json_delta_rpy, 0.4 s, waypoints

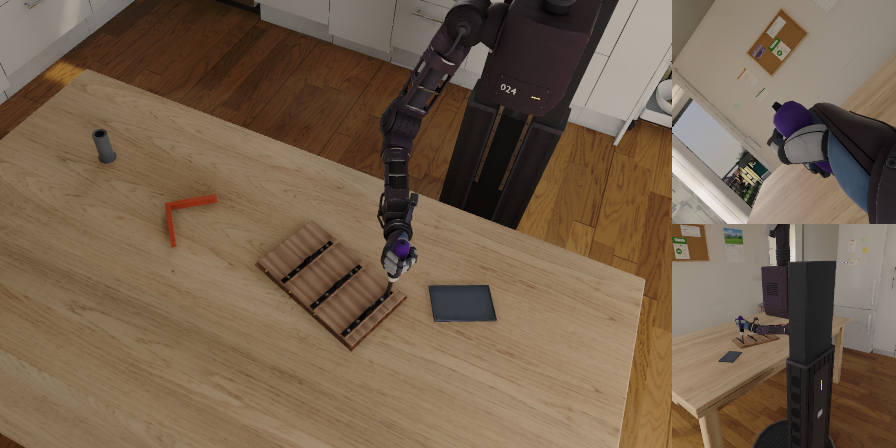R 547 -65 190, 51 85 13, 83 -53 17, 0, tips 30 50 88, 16 28 64, 4 27 63, -7 23 59, -18 24 56. Base. Camera 1260 27 1208, -58 -22 -79, -43 90 6

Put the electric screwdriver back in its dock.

{"arm": {"position": {"x": 0.1, "y": 0.0, "z": -3.4}, "rotation": {"roll": 0.6, "pitch": -0.1, "yaw": 0.0}, "thumb": {"thumb_x": -1.0, "thumb_y": 11.0, "thumb_z": -6.0}, "index": {"index_x": 0.6, "index_y": 9.1, "index_z": -22.0}, "middle": {"middle_x": -0.5, "middle_y": 11.1, "middle_z": -18.0}, "ring": {"ring_x": -1.0, "ring_y": 13.2, "ring_z": -17.2}, "little": {"little_x": 0.2, "little_y": 11.0, "little_z": -15.9}}, "base": {"forward": 0.1, "left": -0.1, "turn_left": 0.0}}
